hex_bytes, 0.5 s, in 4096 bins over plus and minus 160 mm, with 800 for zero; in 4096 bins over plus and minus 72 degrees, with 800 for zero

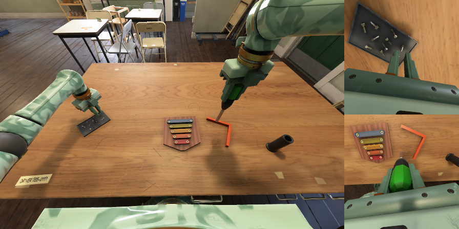R 194 269 277, 0 100 0, 98 0 19, 34. L -408 496 390, 0 100 0, 40 0 92, 13. Base. Camera 543, 0 80 60, 100 0 0

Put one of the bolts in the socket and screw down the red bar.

800800800800800800FFF7F980A8958037FE7DEEA8800800800
